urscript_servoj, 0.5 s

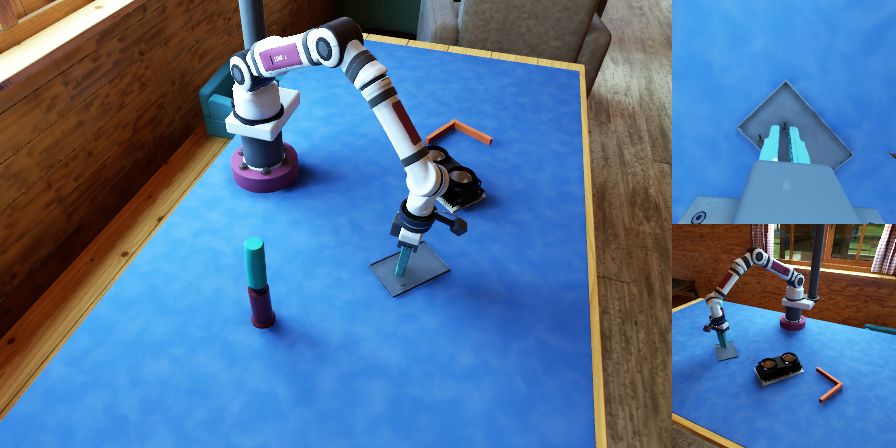R joints 27 55 78 -19 60 139, 410 -224 22, -9 0 -100, 1 100 0, 12. Camera 486 -901 814, -22 67 -71, 95 31 0
servoj([0.4778, 0.9656, 1.3675, -0.3327, 1.0385, 2.4326])
rq_move(217)

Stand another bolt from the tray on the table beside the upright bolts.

servoj([0.4793, 0.9756, 1.3725, -0.3281, 1.0207, 2.4381])
